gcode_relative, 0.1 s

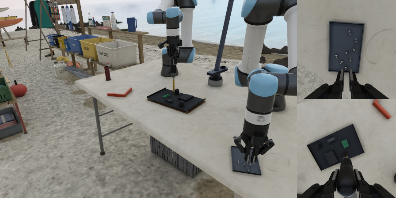R 353 -62 243, 0 1 -100, -26 -97 -1, 36. L 620 610 63, 0 -1 -100, -64 77 0, 11. Camera 1263 898 590, -54 -73 -41, -79 61 -6

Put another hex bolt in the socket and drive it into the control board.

T1 G91 G1 X0.0 Y0.0 Z0.0 A0.0 B0.0 C0.0 S20.6
T2 G91 G1 X0.0 Y0.0 Z0.0 A0.0 B0.0 C0.0 S10.5
